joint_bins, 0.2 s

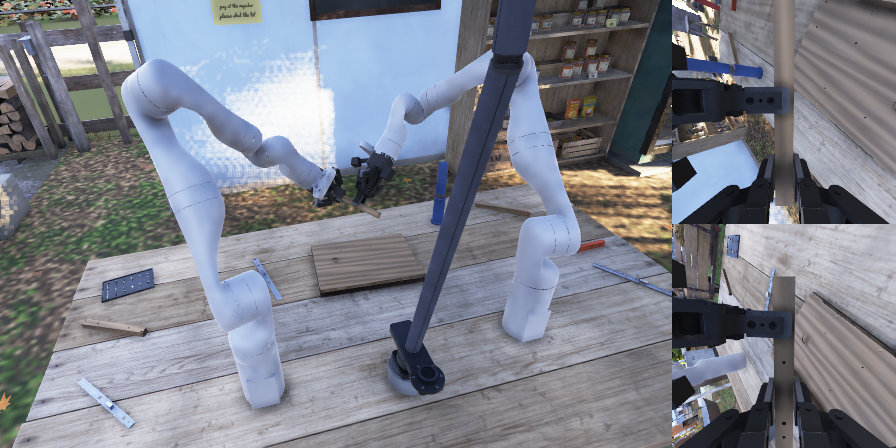R joints -7 48 -35 81 -21 67 23, 481 -30 962, -36 61 -70, 39 -58 -71, 18. L joints -19 36 -54 116 11 4 121, 524 30 963, 36 -61 -71, -35 61 -71, 17. Camera -545 268 1596, 81 -17 -56, -24 -97 -5

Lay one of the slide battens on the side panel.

128 128 128 128 128 128 128 0 128 128 128 128 128 128 128 132
